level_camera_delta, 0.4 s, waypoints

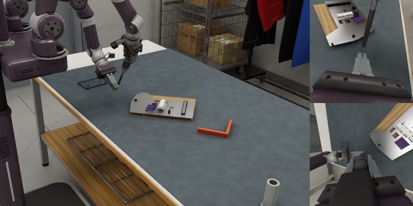R -101 593 1639, -12 84 54, 66 47 -59, 38. L -181 781 1714, 51 66 -55, -73 -1 -69, 2. Base. Camera 845, 1 45 89, 100 -2 0

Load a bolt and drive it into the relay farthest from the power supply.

R494506504500500500491 L500500500500500500498 B500500500
